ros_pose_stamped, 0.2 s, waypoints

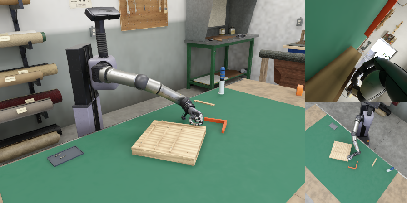R 629 -370 56, -25 -93 -26, 97 -26 -2, 0, tips 15 34 90, 16 45 91, 5 36 58, -8 34 52. Base. Camera 543 -1536 654, -11 92 -37, 99 10 -4
pose: {position: {x: 0.6286, y: -0.3697, z: 0.0555}, orientation: {x: 0.626, y: 0.488, z: -0.487, w: 0.364}}
gripper: {position: 0.0000}
thumb: {thumb_x: 0.0149, thumb_y: 0.0343, thumb_z: 0.0898}
index: {index_x: 0.0160, index_y: 0.0449, index_z: 0.0909}
middle: {middle_x: 0.0053, middle_y: 0.0365, middle_z: 0.0584}
ring: {ring_x: -0.0083, ring_y: 0.0341, ring_z: 0.0520}
base: {forward: 0.0000, left: 0.0000, turn_left: 0.000}

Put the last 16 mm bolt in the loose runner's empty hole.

pose: {position: {x: 0.6278, y: -0.3699, z: 0.0554}, orientation: {x: 0.626, y: 0.488, z: -0.487, w: 0.364}}
thumb: {thumb_x: 0.0144, thumb_y: 0.0292, thumb_z: 0.0908}
index: {index_x: 0.0150, index_y: 0.0499, index_z: 0.0919}
middle: {middle_x: 0.0053, middle_y: 0.0365, middle_z: 0.0620}
ring: {ring_x: -0.0083, ring_y: 0.0341, ring_z: 0.0546}
base: {forward: 0.0002, left: 0.0000, turn_left: 0.000}
